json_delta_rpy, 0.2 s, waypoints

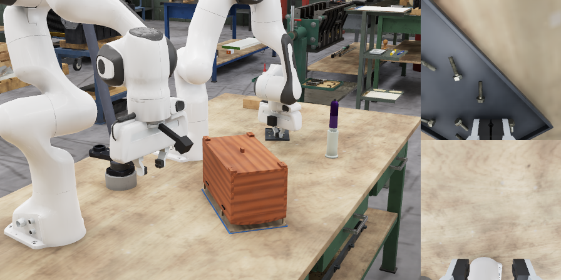R 440 -460 300, 0 0 -100, -17 -99 0, 42. L 261 689 15, 0 0 -100, 95 -32 0, 2. Camera 1131 -1455 757, -46 83 -32, 88 48 -1

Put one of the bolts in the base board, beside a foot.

{"right": {"position": {"x": 0.9, "y": 3.9, "z": 0.0}, "rotation": {"roll": 0.0, "pitch": 0.0, "yaw": 1.5}, "grip": 0.14}, "left": {"position": {"x": -1.0, "y": 0.3, "z": 0.0}, "rotation": {"roll": 0.0, "pitch": 0.1, "yaw": 0.0}, "grip": 0.00}}
